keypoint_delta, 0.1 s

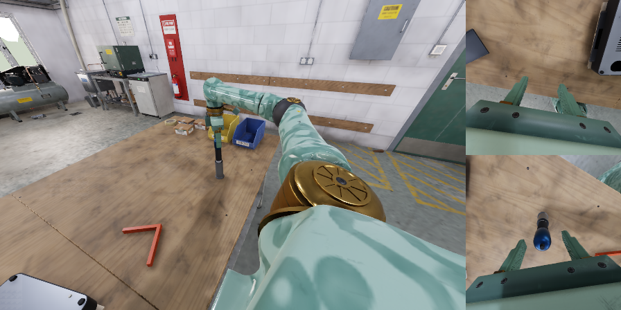R -68 343 605, 1 100 0, 22 0 -98, 72. L -449 340 -278, 1 100 -1, 43 0 90, 60. Base. Head -65 35. Camera 560, 0 57 82, 100 0 0

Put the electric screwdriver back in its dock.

R498464500501499501501499501 L501500500499501501499501501 B500500500 E500500
